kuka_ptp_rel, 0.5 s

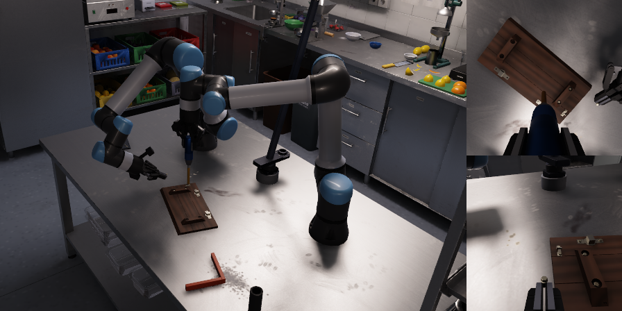R joints 2 31 100 74 72 13, 430 -197 824, -80 29 -52, 34 94 -2, 2. L joints 42 9 92 102 91 63, 388 -49 1032, 2 0 -100, 36 -93 0, 32. Camera 1267 1269 1892, -56 -67 -50, -79 62 5

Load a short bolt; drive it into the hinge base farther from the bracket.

R: PTP_REL {A1 9.60, A2 11.54, A3 -13.16, A4 -15.25, A5 -11.20, A6 -2.85}
R: GRIP(0.0)
L: GRIP(22.6)
